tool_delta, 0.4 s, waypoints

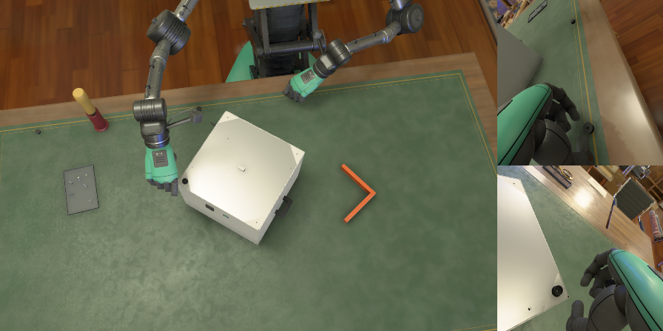R -197 1080 376, 0 100 -1, 14 -1 -99, 11, tips 17 29 106, 17 65 108, 7 43 74, -10 40 66, -21 39 59. L 162 1281 749, 0 100 0, 92 0 39, 11, tips 17 -28 106, 17 -66 108, 7 -43 74, -10 -40 66, -21 -39 60. Base. Camera 1296, 0 93 36, 100 0 0

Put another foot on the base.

R500500500500500500499t500500500i500500500m500500500r500500499l500500500 L504498522500500500501t500501501i500500500m500500500r500500500l500500500
